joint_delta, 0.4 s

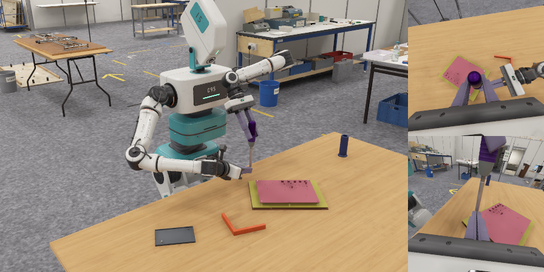R joints 40 44 -55 95 -59 58 -76, 431 -29 114, -8 92 -38, 100 9 0, 1. L joints 117 11 -95 116 -101 87 -76, 437 -15 276, 58 -2 -81, -2 -100 0, 32. Torso joints 331. Base. Camera 1537 -1153 925, -72 58 -38, 63 78 -2

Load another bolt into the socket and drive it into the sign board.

R499499499499499499498499 L436681530563509296039469 T502 B500500500
